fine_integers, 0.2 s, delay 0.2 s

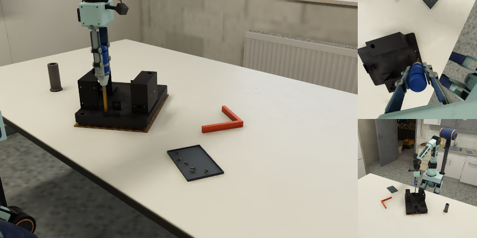R 411 -71 192, 0 0 -100, -84 -54 0, 36. Base. Camera -203 -953 514, 66 62 -42, 69 -73 0
41094,-7122,19156,-27571,15039,-79,3570,0,0,0

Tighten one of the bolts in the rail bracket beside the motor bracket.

41164,-7118,19084,-27570,15040,-73,0,0,-19,0
